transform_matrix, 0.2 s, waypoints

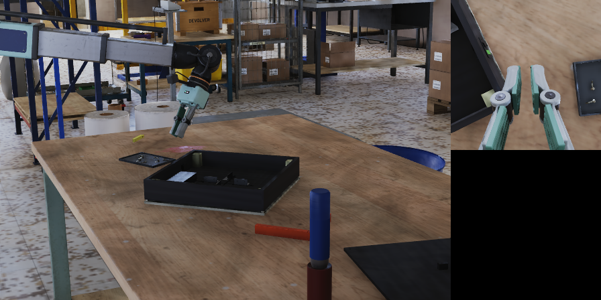R 673 -315 117, -52 -21 -83, -38 92 0, 10. Base. Camera 25 -2271 583, 36 90 -25, 92 -38 -2
matrix: -0.764 -0.384 -0.518 0.673 -0.320 0.923 -0.213 -0.315 0.560 0.003 -0.829 0.117; gripper: 0.010
base: 0.000 0.000 0.000

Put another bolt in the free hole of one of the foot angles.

matrix: -0.646 -0.575 -0.503 0.670 -0.455 0.818 -0.351 -0.301 0.613 0.002 -0.790 0.116
